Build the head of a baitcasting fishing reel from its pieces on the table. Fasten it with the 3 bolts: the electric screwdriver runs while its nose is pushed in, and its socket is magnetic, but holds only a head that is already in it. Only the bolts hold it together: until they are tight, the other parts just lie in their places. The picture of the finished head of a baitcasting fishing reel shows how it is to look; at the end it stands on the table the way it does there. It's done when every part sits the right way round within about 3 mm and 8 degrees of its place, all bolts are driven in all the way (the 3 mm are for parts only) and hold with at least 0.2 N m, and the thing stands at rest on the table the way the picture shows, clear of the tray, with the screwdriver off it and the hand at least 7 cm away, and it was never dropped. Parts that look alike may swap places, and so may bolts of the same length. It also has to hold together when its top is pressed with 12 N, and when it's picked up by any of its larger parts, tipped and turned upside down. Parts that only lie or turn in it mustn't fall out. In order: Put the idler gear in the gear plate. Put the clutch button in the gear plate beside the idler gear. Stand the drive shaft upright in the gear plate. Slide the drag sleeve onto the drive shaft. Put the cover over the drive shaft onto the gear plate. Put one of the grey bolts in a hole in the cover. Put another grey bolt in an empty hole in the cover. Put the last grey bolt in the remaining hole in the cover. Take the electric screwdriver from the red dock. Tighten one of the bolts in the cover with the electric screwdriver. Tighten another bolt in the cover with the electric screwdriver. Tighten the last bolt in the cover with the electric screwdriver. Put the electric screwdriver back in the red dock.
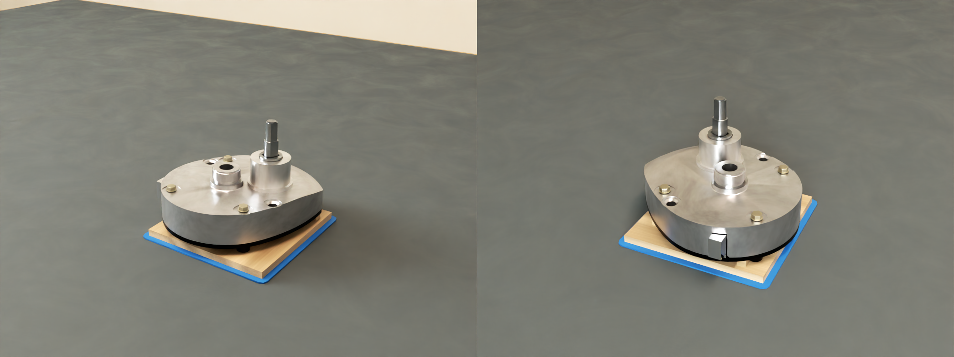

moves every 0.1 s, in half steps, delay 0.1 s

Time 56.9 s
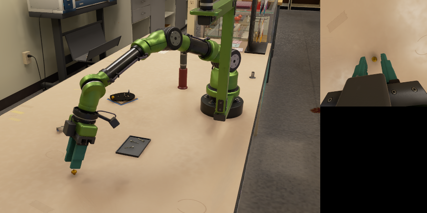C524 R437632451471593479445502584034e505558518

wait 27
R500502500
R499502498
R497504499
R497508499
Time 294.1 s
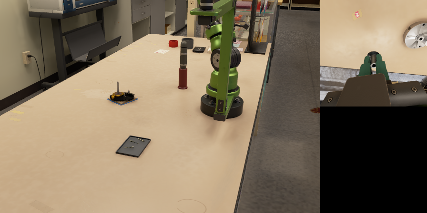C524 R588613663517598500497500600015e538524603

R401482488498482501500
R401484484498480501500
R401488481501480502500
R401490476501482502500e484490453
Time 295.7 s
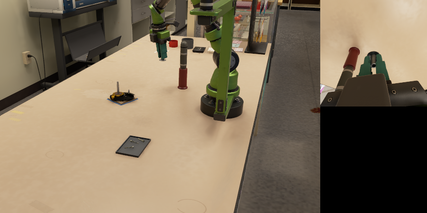C524 R501607635513599510441499581015e526518566

R418506441500482500500
R422506436500482500500
R426506434502480499500
R426506431502480499500e481514467
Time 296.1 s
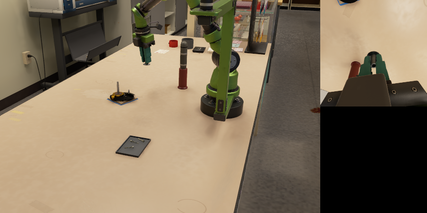C524 R482608622512599512430499572015e521520560

R429508427500480500500
R432508425500480500500
R436510427500482500500
R445514434500484500500e479520471
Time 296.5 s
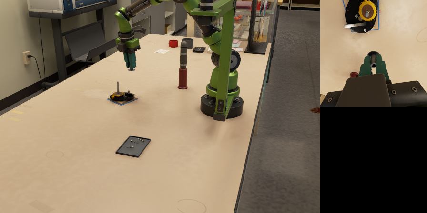C524 R466610606510598515420499560015e517524554

R455518446500486500500
R467520457500488500500
R478518469500492500500
R488514486
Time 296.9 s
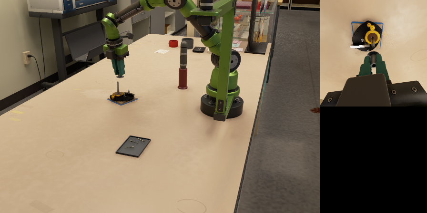C524 R456614593509598516414500551015e513528548

R495510496
R500504500500500500500
hold
hold
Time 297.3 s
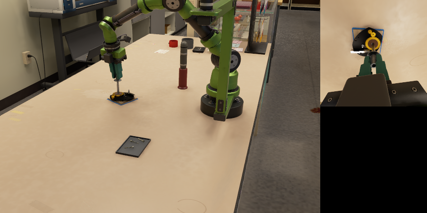C524 R454616591509598516413500549015e512529548

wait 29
R500502500
R500504500500502500500
R498506501500504500500
R498506501
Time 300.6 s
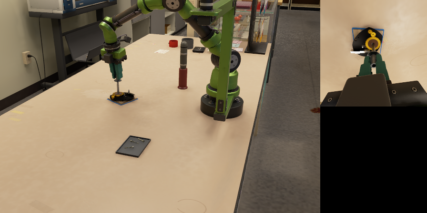C524 R454617591509598516414500550015e512529548

R500504500
R500504500
hold
R500502500
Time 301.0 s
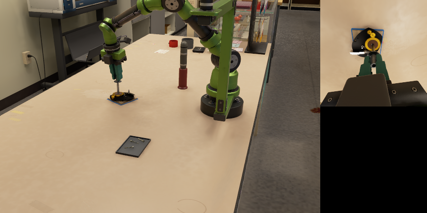C524 R454618591509598516414500551015e511530548

hold
R500502500
R500504500
R500508500
R500508500499500498500
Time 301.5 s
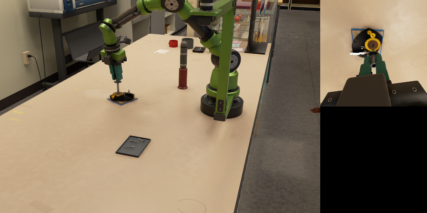C524 R454618591509598516414500551015e511530548

R498506501501500494500
R497504499503500491500
R499504498504500488500
R497504499504500488500
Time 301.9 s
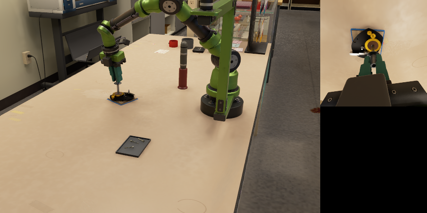C524 R454620591513598517414503551015e509532547

R497504499503500491500
R499504498503500493500
R500504500
hold
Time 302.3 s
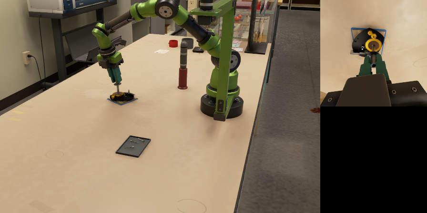C524 R454621591520596520414508551015e505536547

hold
R500502500
R499502498
hold
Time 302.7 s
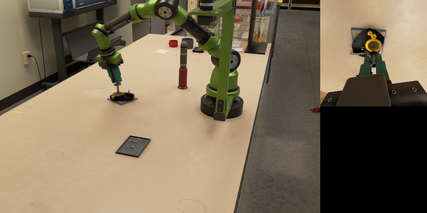C524 R454621591521596520414508551015e505536547

R500500500499500503500
hold
R501502502499500503500
R501502502499500506500
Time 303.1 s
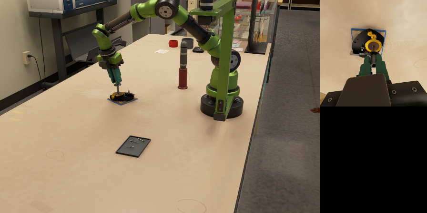C524 R454621591520596520414507551015e506535547

R502502499497500509500
R502502499495500510500
R503504501495500510500
R502506503497500509500
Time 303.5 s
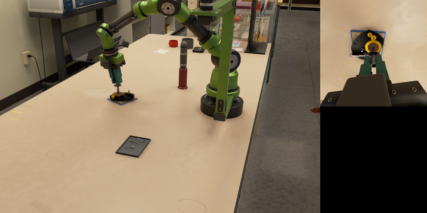C524 R454622591513598517414502551015e508533547

R501508502
R500510500
R500510500
R500510500
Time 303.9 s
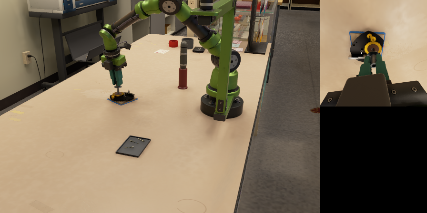C524 R454624591510598516414500551015e509532548

R500510500
R500510500
R500510500
R502510499
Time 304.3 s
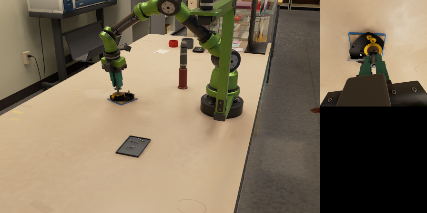C524 R454626591510598516414500551015e508533548

R500512500e496506493
R500512500
R500510500
R500510500
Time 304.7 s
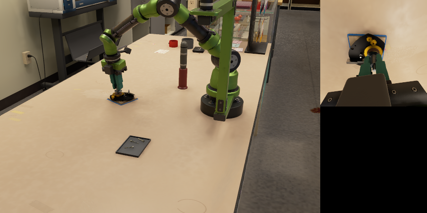C524 R454629591510598516414500551015e507534547

R500510500
R500510500
R500508500
R500504500
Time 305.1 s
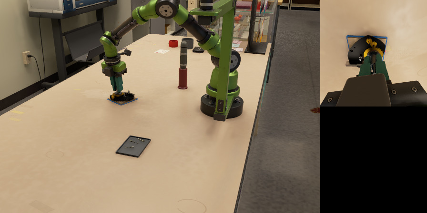C524 R454631591510598516414500551015e506535547

R500502500
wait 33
R500502500500500500514
R500502500500500500510
hold
hold
hold
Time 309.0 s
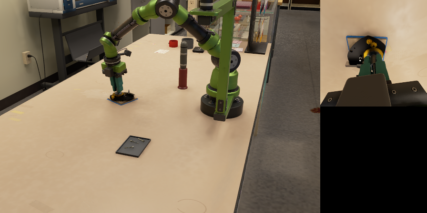C524 R454631591510598516414500551017e506535547

hold
hold
R500496500
R500490500500500500506
R499478498
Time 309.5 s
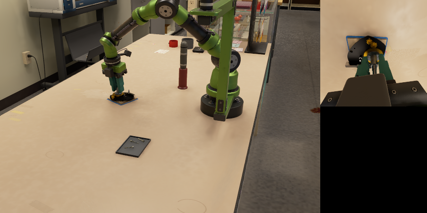C524 R454631591510598516414500551025e506535547

R499468498
R500466500
R501472502
R500484500
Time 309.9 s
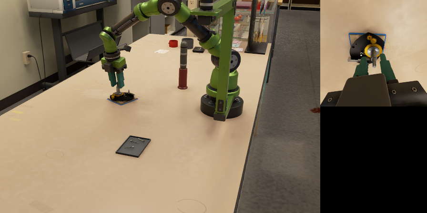C524 R454625591510598516414500551031e508532548

R498492501
hold
hold
hold
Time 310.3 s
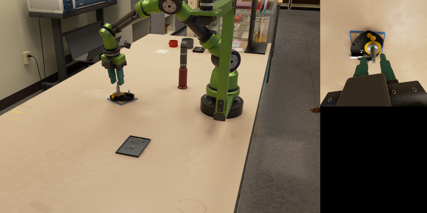C524 R454623591510598516414500551031e509532548

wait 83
R501500502
R504498507501504502500
R510496515501510502500
R518494527502516503500e504496502
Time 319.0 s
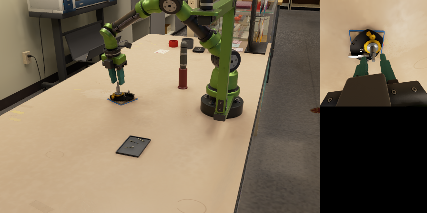C524 R455622592509598516415499553031e509531548

R526492540502522503504
R534490552503530505500
R542488564504536507500
R544490567504538507500e505492516
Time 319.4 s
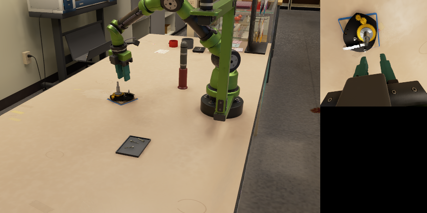C524 R461621602509598516427495569034e511530550

R548492569504538507504
R549492568504538507500
R549492568504538507506
R548494566503538508500e497500521
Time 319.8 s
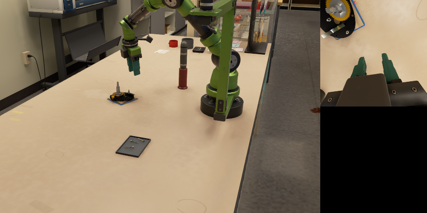C524 R472619617509598517451490586044e512528554

R551496567503538508500
R554496565504538507500
R553494563504536507500
R555496562503536505500
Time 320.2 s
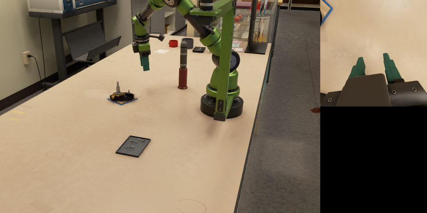C524 R484618632508598517479485597045e512527560

R558496563503538505500
R559498562504538507500e495506532
R562498562503536508500
R561498560503536508500
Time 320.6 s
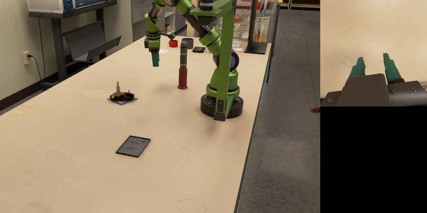C524 R497617646508598517508483598045e511528567

R560500559504536507500e495512539
R562500558503536505500
R563498557502536506500
R565500555503538508500
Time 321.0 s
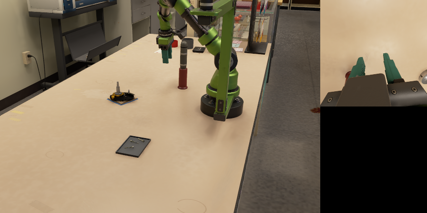C524 R511617659507598516536482592045e511530577

R565500555504536507500
R566500553503536505500e500518548
R566502553502536506500
R569502551503536508500
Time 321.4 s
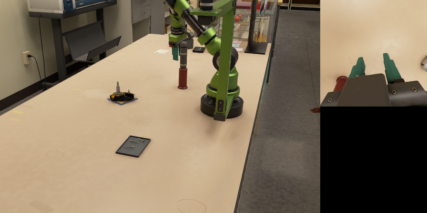C524 R525617671507598516561483577045e512533588

R571502549504536507500
R571504549503536505500
R571506547502536506500e516526554
R570508545503536508500
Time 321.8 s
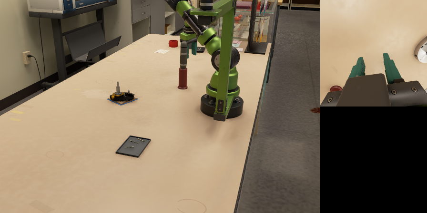C524 R539617681507598516579485560045e515537600

R572508544504536507500
R573508543503536505500
R575508542502536506500
R576510539503536508500
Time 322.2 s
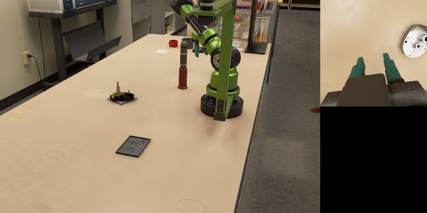C524 R557619691506598516594489532045e521543612

R576510539504536507500e537534550
R576512536503536505500
R577514533502536506500
R577516533503534508500
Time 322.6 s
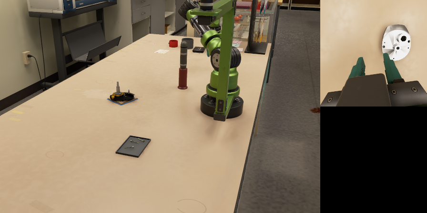C524 R575622700506599516600493504045e530550624

R573520531504534507500
R562520526503530505500
R551518519502522503500
R535512513502516503500
